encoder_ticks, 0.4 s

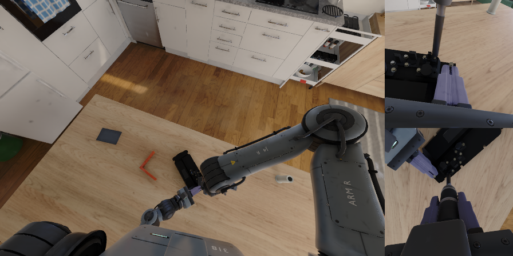R joints 90 10 -118 134 -68 -21 110, 225 -57 194, 2 3 -100, 99 17 3, 30. L joints -49 -6 -9 103 -37 -6 147, 181 -37 51, 56 -71 -43, -78 -62 0, 2. Torso joints 674. Base. Head 10 68. Camera 216 10 862, 37 7 -93, 18 -98 0
3072,2166,706,3570,1277,1811,3297,30,1486,1982,1946,3220,1625,1980,3718,2,674,0,0,2048,2163,2821

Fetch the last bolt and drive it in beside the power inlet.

3071,2169,710,3573,1272,1812,3299,1,1483,1981,1945,3226,1628,1973,3719,0,672,0,0,2048,2165,2821
